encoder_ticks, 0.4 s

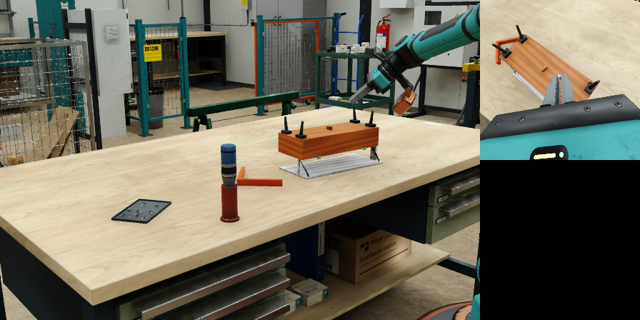R joints 20 -6 112 49 55 89, 685 -82 209, 58 45 -68, 70 -70 14, 6. Camera -587 1229 505, 80 -54 -26, -57 -82 -2
2275,1984,3325,2600,2679,3061,6

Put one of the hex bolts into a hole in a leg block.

2353,2038,3316,2641,2692,3088,0
